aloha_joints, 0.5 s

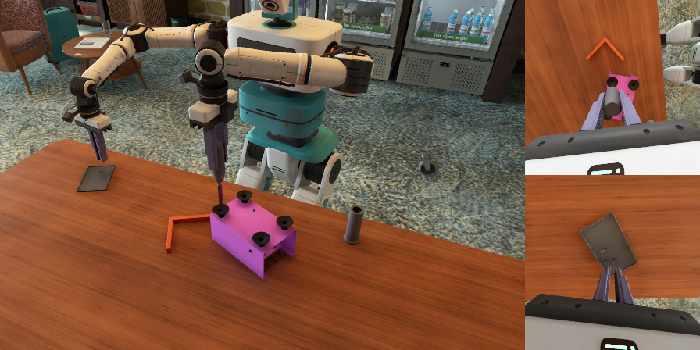R joints 80 71 -94 85 -92 76 13, 456 -477 60, 0 0 -100, 1 -100 0, 11. L joints 108 22 -93 80 -74 97 -26, 502 95 284, 0 0 -100, -100 -9 0, 32. Torso joints 347. Base. Camera 1131 640 837, -68 -44 -59, -55 83 0
[1.892, 0.384, -1.628, 1.398, -1.288, 1.685, -0.459, 0.25, 1.396, 1.243, -1.635, 1.479, -1.609, 1.334, 0.233, 0.09, 0.347, 0.000, 0.000, 0.000]

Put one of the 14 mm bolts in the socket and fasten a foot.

[1.887, 0.385, -1.629, 1.399, -1.290, 1.681, -0.460, 0.17, 1.396, 1.242, -1.635, 1.478, -1.609, 1.334, 0.233, 0.09, 0.347, 0.000, 0.000, 0.000]
